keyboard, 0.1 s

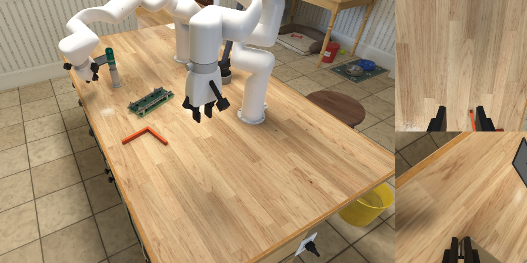R -507 677 1191, 2 82 57, 12 -56 82, 6. L 16 502 669, 0 100 0, -83 0 -56, 34. Camera 771, 0 66 76, 100 0 0

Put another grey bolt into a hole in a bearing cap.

R> d6 r1 s9 q4 l1 x1
